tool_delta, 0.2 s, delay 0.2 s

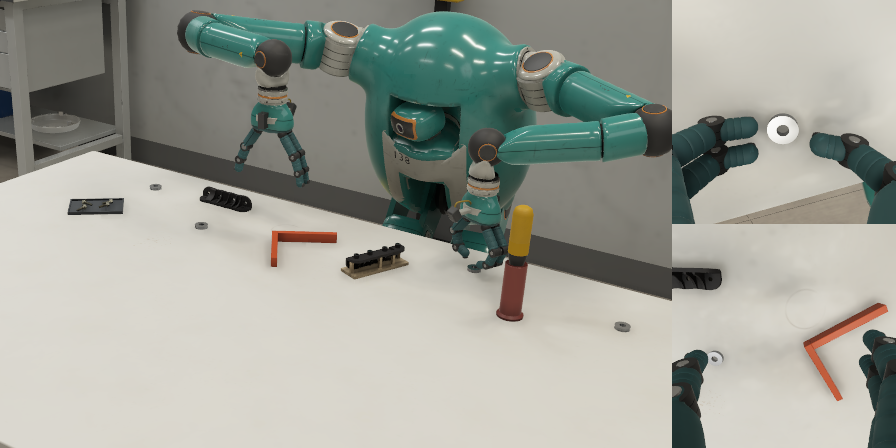R -102 644 1819, 0 100 0, 90 0 -43, 126, tips 0 -75 146, 12 74 147, -12 74 147. L 305 756 1662, 0 100 0, -58 0 82, 38, tips 0 28 129, 12 -27 130, -12 -27 130. Base. Camera 772, 2 38 92, 100 -5 0

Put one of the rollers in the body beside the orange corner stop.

R500500500500500500500 L499499508500500500501t500500500i500500500m500500500
